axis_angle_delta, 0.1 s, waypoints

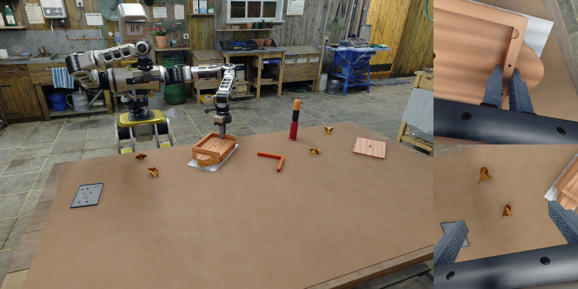R 403 28 1079, 0 0 -100, 0 100 0, 110. L 378 386 830, 1 1 -100, -72 69 0, 10. Base. Camera 1604 -52 1407, -85 28 -44, 32 95 0

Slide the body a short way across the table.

right position: 0.0 0.0 -0.1
left position: -0.4 0.1 0.1; rotation: -0.23 0.29 -0.93 1.4; gripper: 0.0
base: 0.0 0.0 0.0
